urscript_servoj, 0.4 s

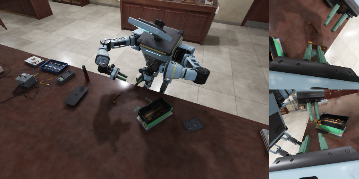R joints 121 35 -99 81 -18 69 91, 512 -51 243, -39 84 -38, 91 42 0, 30. L joints 133 43 -94 120 -86 56 36, 478 60 250, 24 -52 -82, -71 -67 21, 17. Torso joints 381. Base. Camera 1165 532 1009, -56 -41 -72, -61 79 1
servoj([2.1128, 0.6177, -1.7246, 1.4137, -0.3188, 1.1957, 1.5824]) # right
rq_move(186) # right
servoj([2.3234, 0.7529, -1.6400, 2.0871, -1.4996, 0.9723, 0.6209]) # left
rq_move(215) # left
set_torso([0.381])
set_base([0.000, 0.000, 0.0000])

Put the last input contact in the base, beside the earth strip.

servoj([2.1150, 0.6213, -1.7228, 1.4031, -0.3172, 1.2121, 1.5819]) # right
servoj([2.3307, 0.7552, -1.6749, 1.9739, -1.4157, 1.1011, 0.9556]) # left
rq_move(255) # left
